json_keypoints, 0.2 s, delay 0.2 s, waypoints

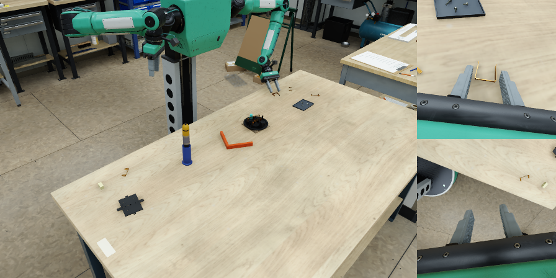R 329 -487 408, -8 -6 -99, 54 -84 1, 42. L 348 373 25, 75 -32 -58, -38 -92 1, 44. Base. Camera 1377 -1175 960, -59 56 -59, 69 73 0
{"right": {"points": [338.8, -479.1, 527.4, 312.1, -460.3, 407.8, 345.9, -512.9, 408.3]}, "left": {"points": [257.6, 410.7, 94.0, 335.7, 343.3, 24.9, 360.2, 402.3, 24.5]}, "base": [0.0, 0.0, 0.000]}

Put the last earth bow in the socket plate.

{"right": {"points": [339.2, -479.8, 527.3, 312.3, -460.6, 407.8, 345.9, -513.3, 408.1]}, "left": {"points": [258.0, 410.0, 89.1, 336.1, 342.7, 19.9, 360.5, 401.7, 19.5]}, "base": [0.0, -0.6, 0.000]}
